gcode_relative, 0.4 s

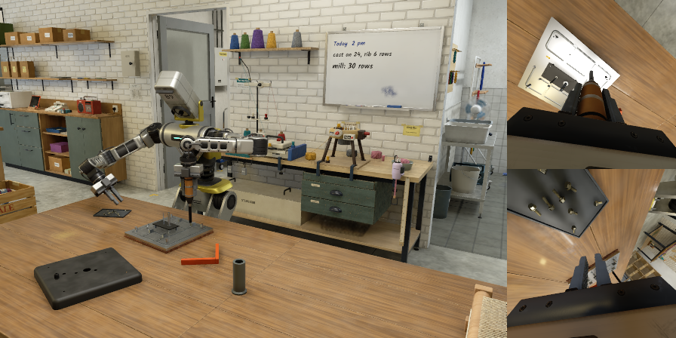R 428 -100 82, -24 63 -74, -92 8 37, 14. L 370 283 171, 0 0 -100, -36 93 0, 36. Base. Camera 1592 1381 666, -82 -52 -24, -54 84 0

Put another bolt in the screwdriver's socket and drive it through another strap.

T1 G91 G1 X-3.1 Y-12.0 Z-3.1 A-1.7 B-9.5 C13.2 S14.2
T2 G91 G1 X0.0 Y0.0 Z0.0 A0.0 B0.0 C0.0 S0.0
